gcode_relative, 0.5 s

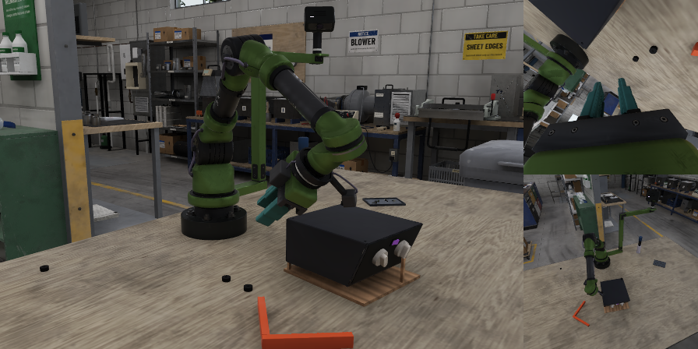R 308 -168 145, -74 5 -67, 47 -67 -58, 28. Camera 821 -805 378, -62 76 -20, 77 64 0

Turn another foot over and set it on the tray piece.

G91 G1 X-2.1 Y-17.9 Z-26.2 A-16.1 B1.3 C-12.6 S28.2
